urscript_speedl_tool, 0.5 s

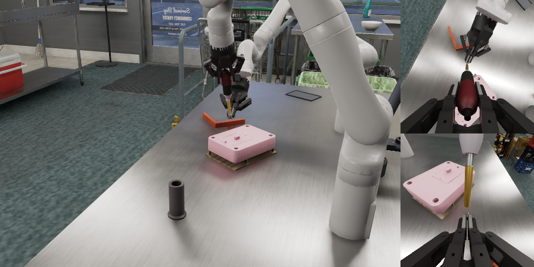R 119 492 1366, -27 57 -77, -95 -5 30, 2. L 87 333 1264, 14 89 42, 99 -17 3, 29. Camera 579, 0 39 92, 100 0 0

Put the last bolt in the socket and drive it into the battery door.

speedl(in_tool([0.020, 0.001, 0.004, -0.05, 0.03, -0.32]), a=5) # right
rq_move(252) # right
speedl(in_tool([0.000, 0.000, 0.000, 0.00, 0.00, 0.00]), a=5) # left
rq_move(255) # left
